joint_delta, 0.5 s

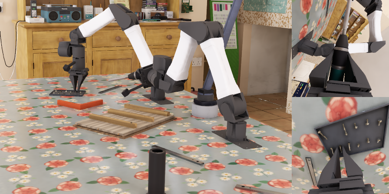R joints -44 28 93 59 90 78, 361 -528 15, 0 0 -100, 85 -53 0, 12. L joints 71 27 131 -71 60 -70, 185 -217 130, -20 -98 4, 33 -3 95, 34. Camera 938 1542 473, -40 -89 -22, -92 40 2

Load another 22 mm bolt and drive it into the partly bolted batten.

R500500500498499500489 L500500500500500500490
